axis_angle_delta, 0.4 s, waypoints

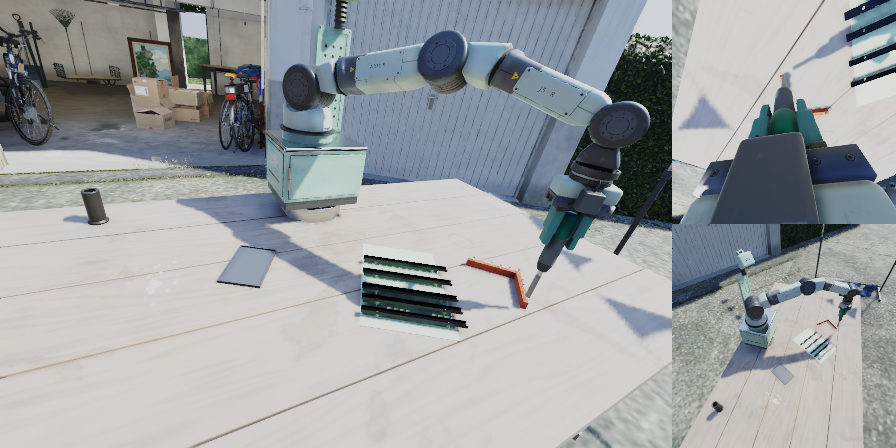R 598 282 188, 0 0 -100, -69 -73 0, 34. Camera 861 -373 451, -77 43 -47, 43 90 11

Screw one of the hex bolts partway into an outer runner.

position: -0.7 1.3 -0.4; rotation: 1.00 0.00 0.03 0.5; gripper: 0.0
